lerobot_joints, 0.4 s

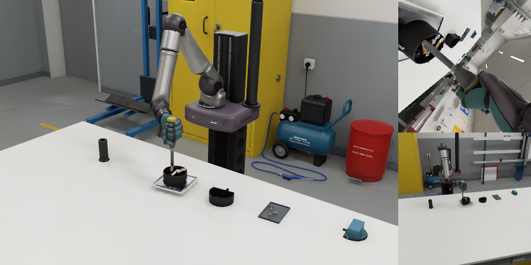R joints 16 35 14 122 -69 -64 -76, 554 144 207, 94 33 -7, -33 93 -16, 0, tips 36 63 103, 19 34 73, 5 34 74, -9 28 69, -20 28 69. Torso joints 632. Base. Camera 1723 1160 880, -74 -55 -38, -60 80 1
{"j1.pos": 16.4, "j2.pos": 35.1, "j3.pos": 13.6, "j4.pos": 122.2, "j5.pos": -68.6, "j6.pos": -64.2, "j7.pos": -76.1, "grip.pos": 0, "thumb_x.pos": 35.7, "thumb_y.pos": 62.8, "thumb_z.pos": 103.2, "index_x.pos": 19.4, "index_y.pos": 34.5, "index_z.pos": 73.2, "middle_x.pos": 5.4, "middle_y.pos": 34.1, "middle_z.pos": 73.7, "ring_x.pos": -8.6, "ring_y.pos": 28.1, "ring_z.pos": 69.0, "little_x.pos": -20.4, "little_y.pos": 27.5, "little_z.pos": 69.0, "t1.pos": 631.6, "forward.pos": 0.0, "left.pos": 0.0, "turn_left.pos": 0.0}

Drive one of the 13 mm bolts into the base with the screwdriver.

{"j1.pos": 16.3, "j2.pos": 35.8, "j3.pos": 13.5, "j4.pos": 122.3, "j5.pos": -68.4, "j6.pos": -64.4, "j7.pos": -76.8, "grip.pos": 0, "thumb_x.pos": 34.1, "thumb_y.pos": 73.7, "thumb_z.pos": 96.3, "index_x.pos": 20.5, "index_y.pos": 42.4, "index_z.pos": 53.2, "middle_x.pos": 6.4, "middle_y.pos": 43.1, "middle_z.pos": 49.7, "ring_x.pos": -9.7, "ring_y.pos": 42.2, "ring_z.pos": 50.3, "little_x.pos": -23.1, "little_y.pos": 40.7, "little_z.pos": 47.1, "t1.pos": 631.4, "forward.pos": 0.0, "left.pos": 0.0, "turn_left.pos": 0.0}
